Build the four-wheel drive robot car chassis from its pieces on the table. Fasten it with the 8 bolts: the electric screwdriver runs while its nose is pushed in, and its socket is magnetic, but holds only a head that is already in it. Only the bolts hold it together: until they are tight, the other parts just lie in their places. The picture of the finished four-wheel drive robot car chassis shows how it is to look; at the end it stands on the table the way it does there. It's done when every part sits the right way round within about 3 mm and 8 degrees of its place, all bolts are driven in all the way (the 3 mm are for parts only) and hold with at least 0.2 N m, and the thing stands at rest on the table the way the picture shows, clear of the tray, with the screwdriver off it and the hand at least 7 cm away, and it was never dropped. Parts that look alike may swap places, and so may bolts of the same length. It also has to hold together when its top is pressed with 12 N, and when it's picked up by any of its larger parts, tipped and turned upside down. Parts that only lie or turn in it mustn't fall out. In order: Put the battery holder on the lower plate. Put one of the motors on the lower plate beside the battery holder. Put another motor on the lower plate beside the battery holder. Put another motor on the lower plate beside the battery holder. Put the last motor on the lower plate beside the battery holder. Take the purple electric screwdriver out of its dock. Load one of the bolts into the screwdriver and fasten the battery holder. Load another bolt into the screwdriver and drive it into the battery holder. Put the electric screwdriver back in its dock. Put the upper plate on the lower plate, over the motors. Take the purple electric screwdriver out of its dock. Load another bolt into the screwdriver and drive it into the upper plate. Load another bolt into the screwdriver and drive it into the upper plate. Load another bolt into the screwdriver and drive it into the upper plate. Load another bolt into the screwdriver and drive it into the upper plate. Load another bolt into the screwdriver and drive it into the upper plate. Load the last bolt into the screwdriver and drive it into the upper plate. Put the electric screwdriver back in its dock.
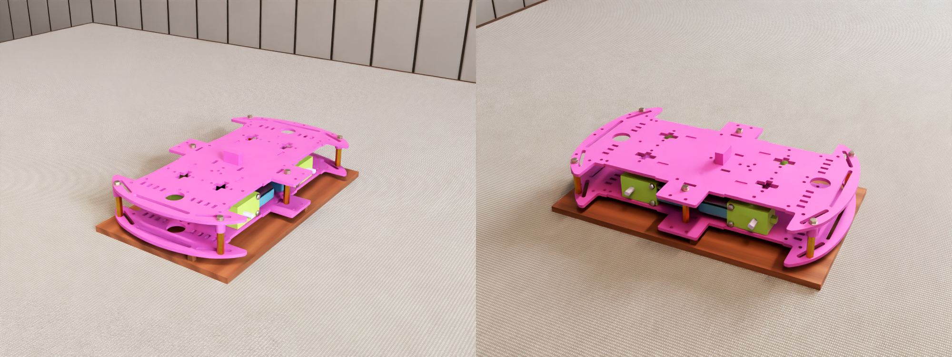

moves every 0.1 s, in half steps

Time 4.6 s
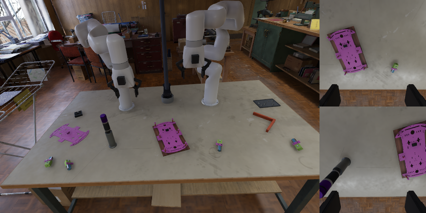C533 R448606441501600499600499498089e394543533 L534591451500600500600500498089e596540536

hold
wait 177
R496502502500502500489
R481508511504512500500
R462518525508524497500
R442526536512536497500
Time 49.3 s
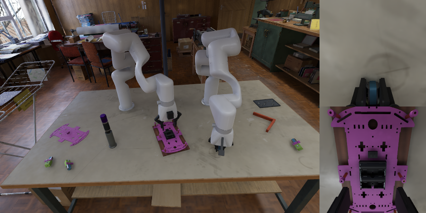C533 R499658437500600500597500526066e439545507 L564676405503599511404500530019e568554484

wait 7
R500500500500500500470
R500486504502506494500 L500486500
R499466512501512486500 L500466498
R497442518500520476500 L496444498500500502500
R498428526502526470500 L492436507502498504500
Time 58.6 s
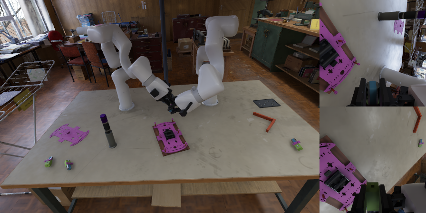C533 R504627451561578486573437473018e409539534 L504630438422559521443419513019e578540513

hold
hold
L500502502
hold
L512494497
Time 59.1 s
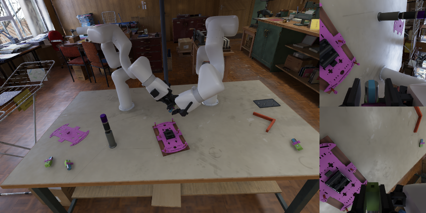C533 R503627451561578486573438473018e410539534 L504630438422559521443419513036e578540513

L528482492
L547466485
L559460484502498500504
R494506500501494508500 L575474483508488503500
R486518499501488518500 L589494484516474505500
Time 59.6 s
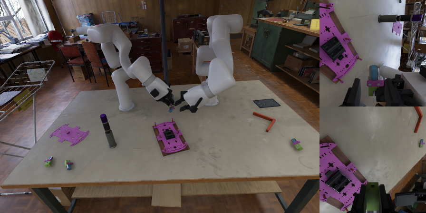C533 R503627451560579487575439474018e410539534 L517622434421558519443418509036e582539517

R480528497502482524500 L597514488523462509500
R478534495502478528500 L597518488525454510500
R474536494502476532500 L602528489529450510500
R472538496502476534500 L596526492527450510500
R472538496502476534500 L600528492527450510500
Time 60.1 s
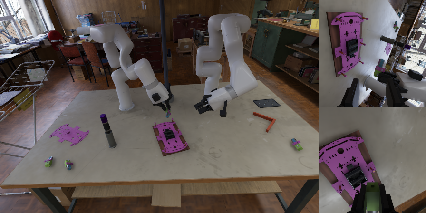C533 R498635450542591497590458487018e417539529 L540627431413550500452416473040e586539522

R476540500504476532500 L602528489527450510500
R476538498504478532500 L598526490527452510500
R476536500502476532500 L596526490527452510500
R476534498502476532500 L596528490527452510500
R478536497502476532500 L596530492527452508500
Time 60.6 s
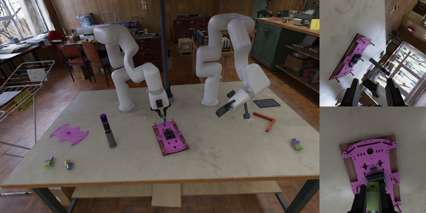C533 R490646450510599506599490510018e425539521 L569635429416545469485426434040e588539523

R480540497502478532500 L598528490527452508500
R480542497502478530500 L594526490527452510500
R482542497501484520500 L596530492529450510500
R492538499499494508500 L598528492527452508500
R498526500 L604530489527450508500
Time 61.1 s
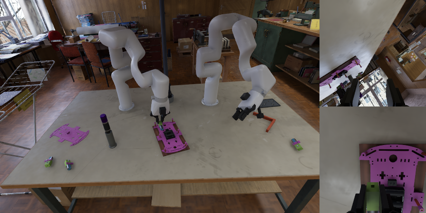C533 R486657449488599507596510525018e433542514 L595643427432549446525446420040e590539521

L601530487527450508500
R500500498500500500500 L602530489527450510500
L606528489527450508500
R500500500 L610530491529450508500
L602528493527452508500
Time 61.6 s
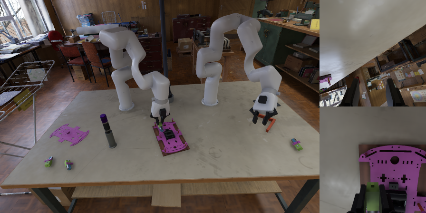C533 R486659449488599507596510525018e434542513 L623650424455559433564469429040e592540513

L602530495527450508500
L600528496527450508500
L598528496527450508500e503514452
L600528496527450508500
L594530494527452508500
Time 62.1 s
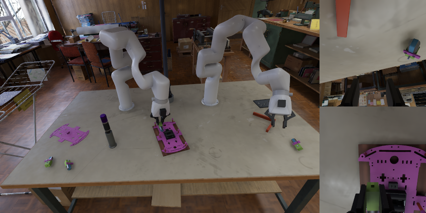C533 R486659449488599507596510525018e434542513 L649658423479573435591490461040e594544501

L588528496525456508500
L570524497520464507500
L556514496514472503500
L530506496508484501500
L512502499
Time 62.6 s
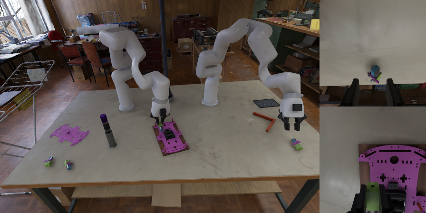C533 R486659449488599507596510525018e434542513 L666663422493582443599500488040e596549491

hold
hold
hold
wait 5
R500502500
R500514502498500502500
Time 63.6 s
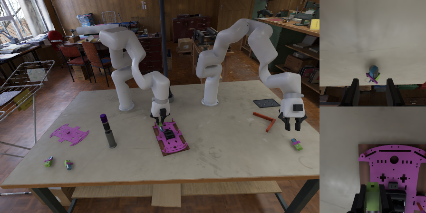C533 R486659449488599507596510525018e434542513 L666663422493582443599500488040e596549491

R498530504498500504500
R498536506
R500530502
R500522502
R500514502
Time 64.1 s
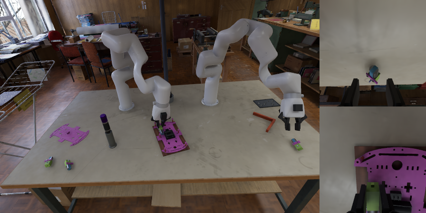C533 R486666450486599507596512525018e437544510 L666663422493582443599500488040e596549491

R500506500
R500504500
R500502500
R502502498
R504502498
R502504498500500500500
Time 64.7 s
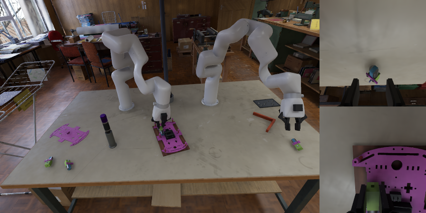C533 R486667450486599506596512525018e438544509 L666663422493582443599500488040e596549491

R500504500495500492500
R496506500491500487500
R494508500491500483500
R494506502491500483500 L500500500
R496504502493500488500
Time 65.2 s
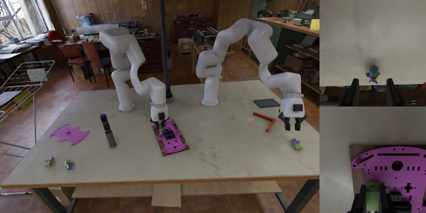C533 R485668450497600500597503525018e434543512 L666663422493582443599500488040e596549491

R498504502
hold
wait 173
R500502500500500500515
R500502500500500500512
hold
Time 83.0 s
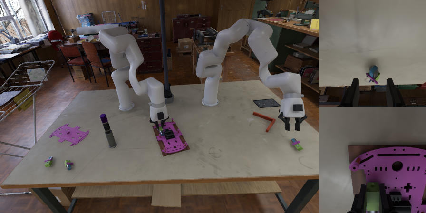C533 R485669450499600498597501524018e433542513 L666663422493582443599500488040e596549491

hold
hold
hold
hold
R500488500 L500502494508500499500
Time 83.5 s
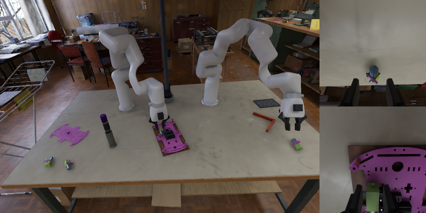C533 R485669450499600499597501524030e434542513 L666663422493582443599500488040e596549491

R498472500 L499506484520500499500
R498454498 L498506472528500496500
R498446498 L498506470534498496500
R500450498 L500514472532496496500
R500462502 L500526472526498496500
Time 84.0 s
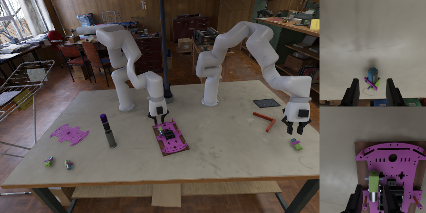C533 R485658450499600498597501524030e428540518 L666665416496593464599500490040e592553483

R500478504 L501538478518498497500
R502488500 L499540480
L497536488
L498522494
L500508496
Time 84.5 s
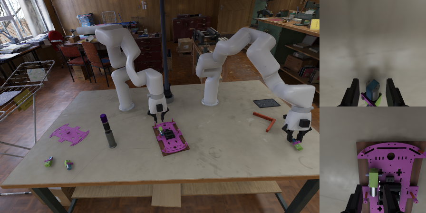C533 R485655450499600499597501524030e427540520 L666674412498596471600500490040e592560475

L500504500
hold
L500500500500500500460
L500500500
hold
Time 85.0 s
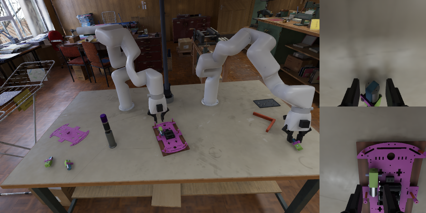C533 R485655450499600499597501524030e427540520 L666674412498596471600500491035e592560475

hold
hold
hold
hold
hold
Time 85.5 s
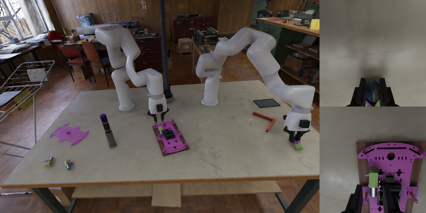C533 R485655450499600499597501524030e427540520 L666674412498596471600500491019e592560475

hold
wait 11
R506490502500500500506 L500488500
R514474505498500498500 L502470500
R529454510494502498500 L498448500498502500500
R537438514492504497500 L490434503498508500500
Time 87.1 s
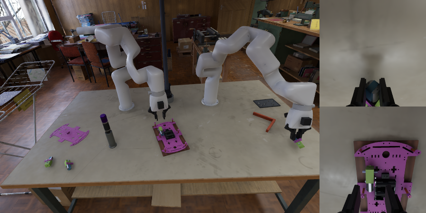C533 R487651451500600497597501524037e425539522 L666670412498596471600499490019e591558477

R545424517492504497500 L468436506492518499500
R547420515492506497500 L443446510486532497500
R549422519492504497500 L417464517482544497500
R545422511492504495500 L403470516480552497500
R547416509492504495500 L399474517480554495500
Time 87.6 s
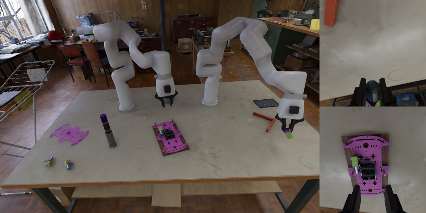C533 R500629455504599488598499520036e420539529 L649656415489591461591494460019e589545496

R547416515492506497500 L401474518478552495500
R549418519492504497500 L399472521478552497500
R541428515492504497500 L405472524478552497500
R533442512494504496500 L399470523478554497500
R527454512496502496500 L401472520480552495500
